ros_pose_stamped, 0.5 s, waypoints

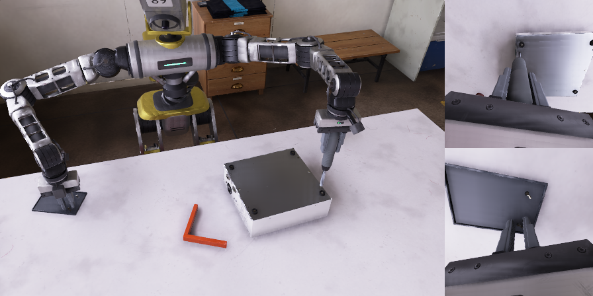R 365 -414 781, 0 1 -100, -3 100 1, 16. L 551 371 1008, 0 0 -100, -18 -98 0, 30. Base. Camera 1271 -139 1710, -74 19 -65, 25 97 0
right_pose: {position: {x: 0.3647, y: -0.4141, z: 0.7808}, orientation: {x: 0.013, y: -1.000, z: -0.003, w: 0.000}}
right_gripper: {position: 0.0161}
left_pose: {position: {x: 0.5514, y: 0.3709, z: 1.0081}, orientation: {x: -0.996, y: 0.092, z: 0.001, w: 0.001}}
left_gripper: {position: 0.0301}
base: {forward: 0.0000, left: 0.0000, turn_left: 0.000}

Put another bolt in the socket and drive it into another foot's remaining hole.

right_pose: {position: {x: 0.3640, y: -0.4151, z: 0.7746}, orientation: {x: 0.009, y: -1.000, z: -0.003, w: 0.001}}
left_pose: {position: {x: 0.5524, y: 0.3704, z: 1.0046}, orientation: {x: -0.996, y: 0.092, z: 0.001, w: 0.001}}
left_gripper: {position: 0.0000}
